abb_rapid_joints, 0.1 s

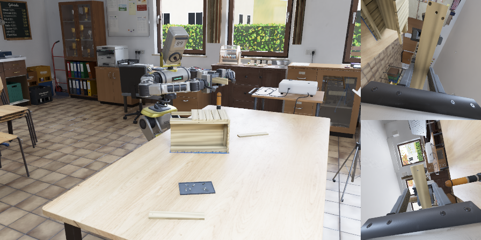R joints 91 48 -86 91 -4 47 6, 486 -40 334, -1 100 0, 0 0 -100, 57. L joints 83 54 -76 112 -14 34 17, 411 15 334, 0 -100 0, 0 0 100, 35. Torso joints 314. Base. Camera 1633 -1583 662, -66 70 -29, 73 69 0
T_ROB_R: MoveAbsJ [90.6,47.9,-86.0,91.1,-3.6,47.0,5.9], vmax, fine, tool0;
T_ROB_R: g_MoveTo 56.5;
T_ROB_L: MoveAbsJ [83.2,54.0,-76.4,111.9,-14.4,33.6,16.5], vmax, fine, tool0;
T_ROB_L: g_MoveTo 35.2;
Set_torso [314.0];
Set_base [0.0,0.0,0.0];

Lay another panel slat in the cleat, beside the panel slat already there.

T_ROB_R: MoveAbsJ [90.3,45.6,-85.7,91.2,-3.9,44.6,5.7], vmax, fine, tool0;
T_ROB_R: g_MoveTo 53.7;
T_ROB_L: g_MoveTo 25.2;
Set_base [0.0,0.1,0.0];
